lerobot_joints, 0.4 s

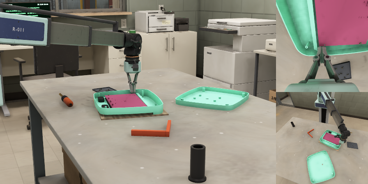R joints -32 81 205 205 -1 -81 -46, 780 447 46, 0 0 -100, -98 21 0, 0. Torso joints 675. Base. Camera 56 -1239 473, 40 89 -23, 91 -41 -1
{"j1.pos": -31.8, "j2.pos": 81.3, "j3.pos": 205.3, "j4.pos": 205.3, "j5.pos": -1.0, "j6.pos": -81.4, "j7.pos": -46.1, "grip.pos": 0, "t1.pos": 675.0, "forward.pos": 0.0, "left.pos": 0.0, "turn_left.pos": 0.0}

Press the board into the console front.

{"j1.pos": -31.8, "j2.pos": 80.8, "j3.pos": 206.0, "j4.pos": 206.0, "j5.pos": -1.0, "j6.pos": -81.0, "j7.pos": -46.1, "grip.pos": 0, "t1.pos": 675.0, "forward.pos": 0.0, "left.pos": 0.1, "turn_left.pos": 0.0}
